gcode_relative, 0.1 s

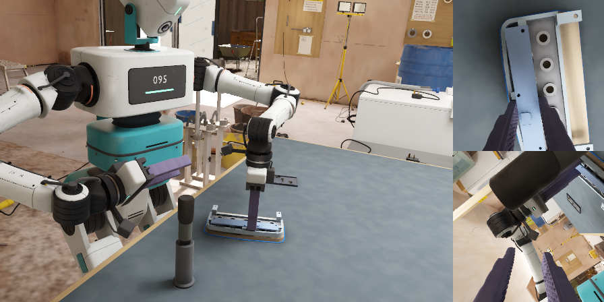R 394 -148 236, -1 100 2, -71 0 -71, 39. L 455 68 38, 1 -2 -100, -56 83 -2, 30. Base. Camera 1008 -716 566, -61 72 -33, 75 66 6

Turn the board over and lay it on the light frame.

T2 G91 G1 X0.0 Y0.0 Z0.0 A0.0 B0.0 C0.0 S45.4
